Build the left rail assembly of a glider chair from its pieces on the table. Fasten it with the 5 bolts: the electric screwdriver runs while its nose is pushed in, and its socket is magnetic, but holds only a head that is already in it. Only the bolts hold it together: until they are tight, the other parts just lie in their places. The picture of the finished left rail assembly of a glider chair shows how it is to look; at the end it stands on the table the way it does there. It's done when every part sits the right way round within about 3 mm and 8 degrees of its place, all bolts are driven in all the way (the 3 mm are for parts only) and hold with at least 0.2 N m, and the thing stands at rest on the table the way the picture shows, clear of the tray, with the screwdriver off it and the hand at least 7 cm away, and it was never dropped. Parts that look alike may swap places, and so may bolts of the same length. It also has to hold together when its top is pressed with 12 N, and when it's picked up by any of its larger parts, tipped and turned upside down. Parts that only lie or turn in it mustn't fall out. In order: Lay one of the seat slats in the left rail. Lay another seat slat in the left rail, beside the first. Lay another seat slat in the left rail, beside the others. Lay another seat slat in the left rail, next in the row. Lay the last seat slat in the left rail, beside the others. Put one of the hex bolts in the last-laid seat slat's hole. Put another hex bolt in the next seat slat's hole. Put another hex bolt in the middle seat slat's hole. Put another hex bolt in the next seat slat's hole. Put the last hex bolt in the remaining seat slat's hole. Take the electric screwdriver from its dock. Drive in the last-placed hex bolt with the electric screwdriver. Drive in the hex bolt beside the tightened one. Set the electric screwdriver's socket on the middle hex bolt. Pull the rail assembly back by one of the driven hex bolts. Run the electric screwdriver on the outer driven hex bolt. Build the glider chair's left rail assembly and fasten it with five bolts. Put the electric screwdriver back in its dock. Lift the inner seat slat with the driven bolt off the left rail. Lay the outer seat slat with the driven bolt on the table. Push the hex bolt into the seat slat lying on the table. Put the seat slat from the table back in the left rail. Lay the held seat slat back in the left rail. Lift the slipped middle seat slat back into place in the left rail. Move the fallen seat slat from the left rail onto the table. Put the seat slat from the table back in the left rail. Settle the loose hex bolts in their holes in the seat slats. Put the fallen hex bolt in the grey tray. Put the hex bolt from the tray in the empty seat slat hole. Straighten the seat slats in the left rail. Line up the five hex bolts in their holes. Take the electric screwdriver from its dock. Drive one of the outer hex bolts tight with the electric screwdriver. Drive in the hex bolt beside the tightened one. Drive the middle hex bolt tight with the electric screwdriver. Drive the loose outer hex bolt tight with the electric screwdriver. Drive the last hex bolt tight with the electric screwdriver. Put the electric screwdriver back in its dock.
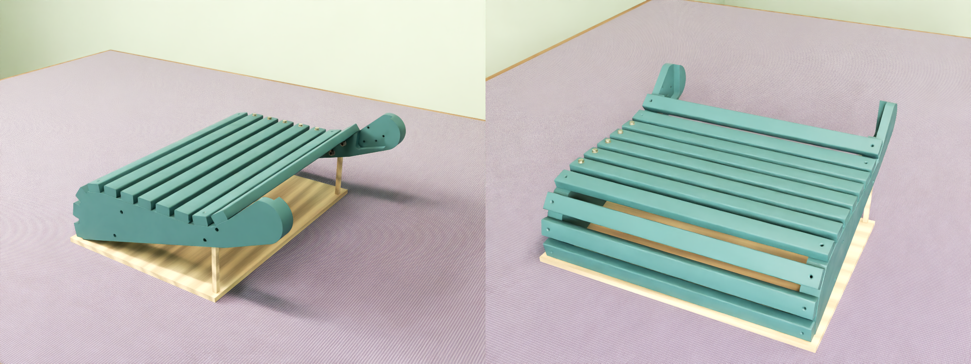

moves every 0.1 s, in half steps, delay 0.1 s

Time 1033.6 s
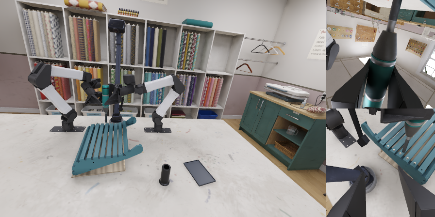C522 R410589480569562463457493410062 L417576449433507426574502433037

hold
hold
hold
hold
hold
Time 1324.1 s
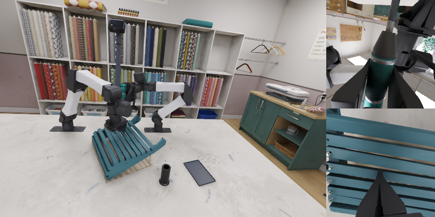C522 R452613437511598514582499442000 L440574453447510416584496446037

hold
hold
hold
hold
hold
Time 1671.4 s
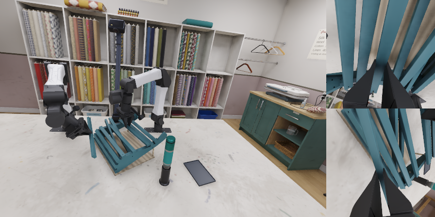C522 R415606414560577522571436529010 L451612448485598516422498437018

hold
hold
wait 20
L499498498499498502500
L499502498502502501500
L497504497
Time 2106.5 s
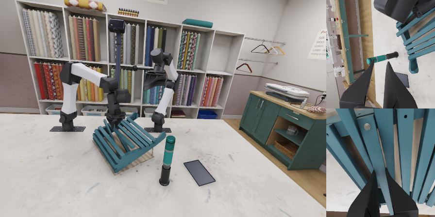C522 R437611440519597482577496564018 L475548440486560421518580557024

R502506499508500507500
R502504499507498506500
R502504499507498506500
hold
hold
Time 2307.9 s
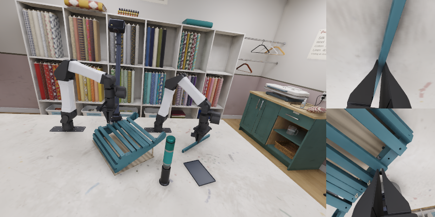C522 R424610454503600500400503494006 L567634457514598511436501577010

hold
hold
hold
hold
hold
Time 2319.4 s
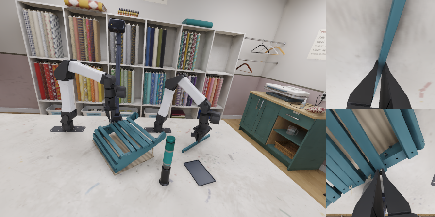C522 R426610456503600499407502464006 L567634457515598511436501577010

R506500508504486499500
R506500508504486499500
hold
hold
hold
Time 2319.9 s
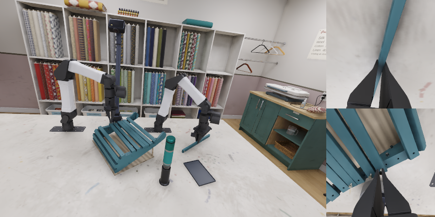C522 R427610457503600499408502460006 L567634457515598511436501577010

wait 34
R501504502502498501500
R500510500501500504500
R501514498
R501516498500500506500
hold
R500514500500500506514
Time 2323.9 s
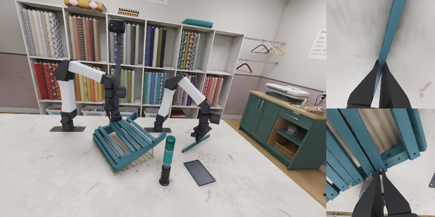C522 R427611457502600499409502459006 L567634457515598511436501577010

R500512500501500504506
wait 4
R500506500
R500492500501500496500
R500474500501500490500
R500460500501500484500
R500448500500500479500
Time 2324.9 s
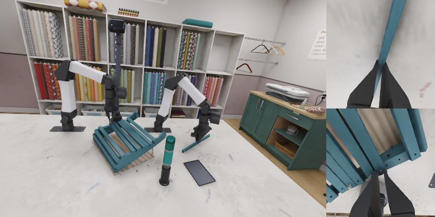C522 R427611457501600499409501459012 L567634457515598511436501577010

R498440501499500475500
R497440503501500475500
R497454503499500481500
hold
hold
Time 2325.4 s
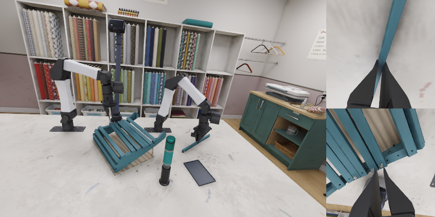C522 R427604457512599499409511459012 L567634457515598511436501577010

hold
hold
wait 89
R500492500501500496532
R506492500503506497500
R513492498506514495500
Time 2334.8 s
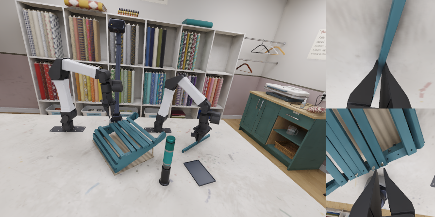C522 R427603457514599499410512459016 L567634457515598511436501577010

R520490495510526493500
R524486495514538489500
R528482491518548489500
R528482490520556487500
R528482491524560488500
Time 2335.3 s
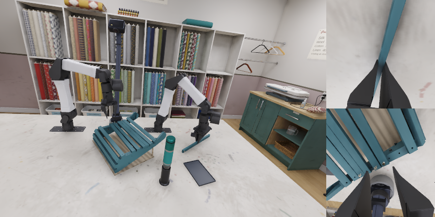C522 R428602456516599501406515468044 L567634457515598511436501577010

R527482493525562486500
R528482496527564487500
R528482498529564488500
R528482498528566490500
R527482500530566490500
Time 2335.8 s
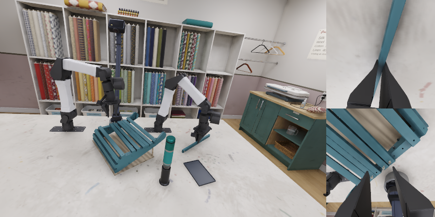C522 R430599454521598505402521498044 L567634457515598511436501577010

R527482502530566490500
R527482502532564491500 L491514502
R526482504532564491500 L499494498500502500500
R528482504532564491500 L506468493495502494500
R530480505534564491500 L507444492
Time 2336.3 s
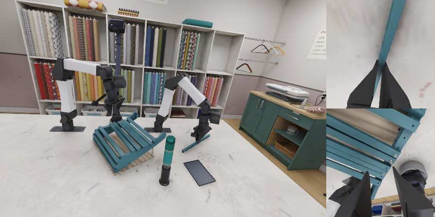C522 R432597454527596511408523532044 L567634457515598511436501577010

R532480505534564491500 L505422491
R533478508535562494500 L499400481492506491500
R533478508535562494500 L493382467488512490500
R533478508537562494500 L471376450482520491500
R533476510537562494500 L448374430477530493500
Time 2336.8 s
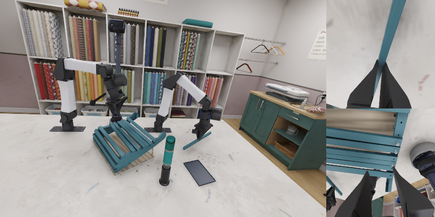C522 R435594454534593515423518561044 L568626456517598509437504577010

R533476508537562494500 L426372420473538494500
R535474508539560495500 L408370415471544493500
R537472509539560495500 L395370419469548493500
R538472511541560495500 L384372426467550492500
R540470512541560495500 L374378440467552490500
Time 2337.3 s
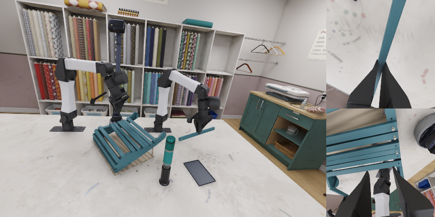C522 R438591455541589519445507583044 L559608444523597494452517586010

R540468512541558495500 L367384455467554490500
R541466510543558496500 L362396472471554492500
R541466510543558496500 L356410487473556492500
R541464508545558497500 L356422501475556493500
R541464508544556498500 L357432510475556493500
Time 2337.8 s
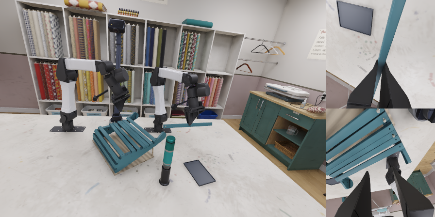C522 R442586456548585522472491595044 L539591436524593472479533592010

R543462509546554499500 L363442520474556495500
R544460507546554499500 L367454527474558495500
R544460505547554497500 L372464531476558495500
R543458504548554500500 L376472530474558495500
R543456504549552498500 L382474526472560496500
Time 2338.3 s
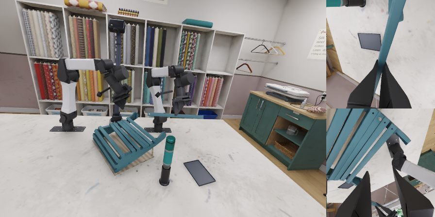C522 R447581456554580525498471596044 L518580437519585451508548587010

R545452503551552498500 L387476521470558497500
R546450501551550498500 L393480516469558499500
R546448499550550500500 L396484513468560503500
R547446497552548501500 L400486508467560505500
R545446497550546500500 L403486503468560509500
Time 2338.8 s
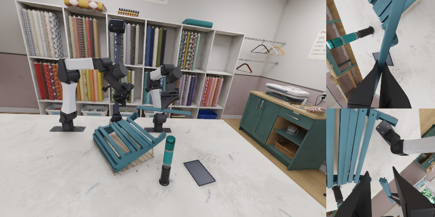C522 R451575456561574528523450584044 L500576442504577436534559573010

R540452497546540501500 L404486499467560513500
R534460498540534499500 L406484495468558516500
L417486490472552517500
R521480498521516498500 L433486487477544516500
L452484486
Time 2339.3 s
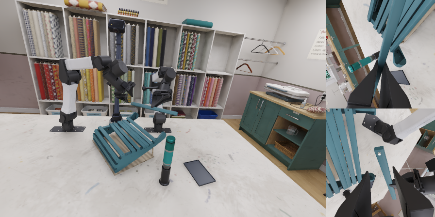C522 R455569456566569529539435565044 L486576444480567429549570552010

hold
hold
L486490492491510503500
hold
hold
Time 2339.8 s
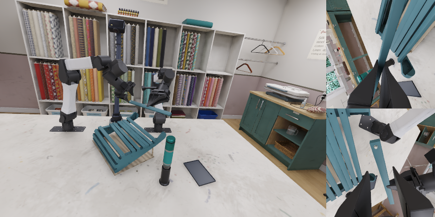C522 R456568456566568530542433561044 L481575443469562428551575543010

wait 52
R514494496
hold
hold
hold
hold
hold
hold
hold
hold
hold
hold
hold
hold
hold
R513500498
R513510504498500499500
R516522511
R522532517496502499500
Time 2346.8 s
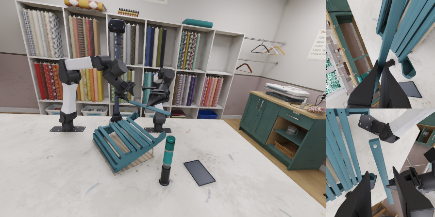C522 R456567456567568530541432561044 L481575443468562428551575542010

R528546519496502501500
R534556518497502503500
R536546511498502501500
R536532504
R532528499498504499500
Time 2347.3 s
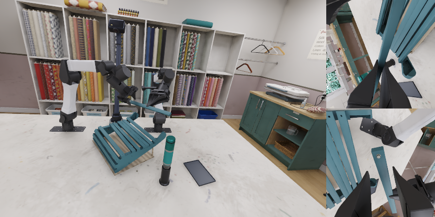C522 R459574460565569531542433562044 L481575443468562428551575542010

hold
hold
hold
hold
hold
R509522498501502504460
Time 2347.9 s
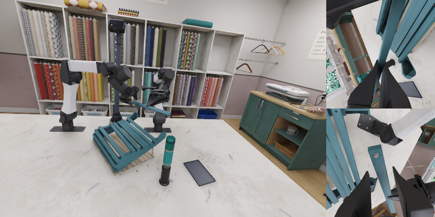C522 R461575460566569530541433562044 L481575443468562428551575542010

R509522498501502504460
R509522498501502504460
R509522498501502504481
hold
hold
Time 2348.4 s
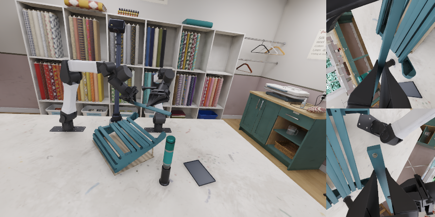C522 R461575460567568530541433562018 L481575443468562428551575542010

hold
hold
hold
hold
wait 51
R509520498499502504515
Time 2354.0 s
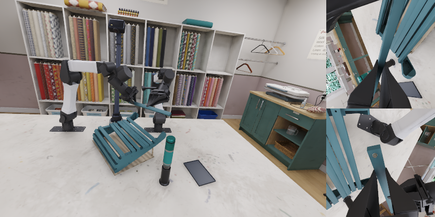C522 R461575460566569530541433562018 L481575443468562428551575542010

R509522498501502504512
R511522499
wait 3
R511522499
R513524500
hold
hold
R513524500
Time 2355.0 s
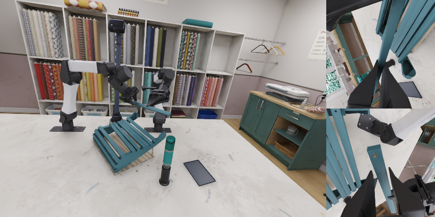C522 R462575460566569530542433562030 L481575443468562428551575542010

hold
R510524501501502504470
hold
hold
hold
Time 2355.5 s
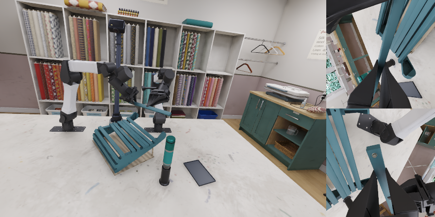C522 R462575460567568530542433561018 L481575443468562428551575542010

hold
hold
hold
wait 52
L493494494495504503534
R511520499499502502500 L493496496496504501500
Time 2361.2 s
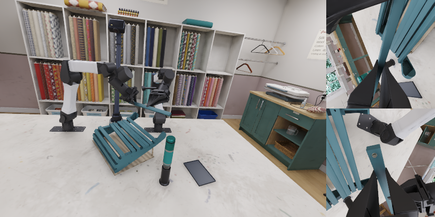C522 R462575460566568530542433561018 L481575443468562428551575542010

R513516498 L494500498
R515510498499502498500 L494498505
L499490510498500499500
L505482518
R515508498499500498500 L512472529502500501500
